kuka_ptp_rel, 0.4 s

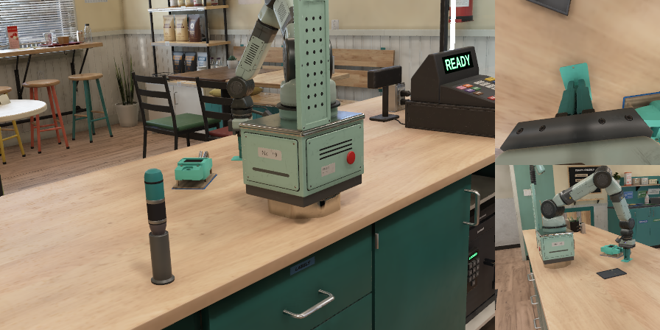R joints 44 59 26 107 -54 28 -11, 422 -211 42, 0 0 -100, -54 84 0, 7. Camera -1038 1251 552, 68 -69 -26, -72 -69 -5

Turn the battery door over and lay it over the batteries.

PTP_REL {A1 -3.63, A2 -6.17, A3 3.06, A4 4.96, A5 2.35, A6 1.80, A7 5.25}
GRIP(4.3)
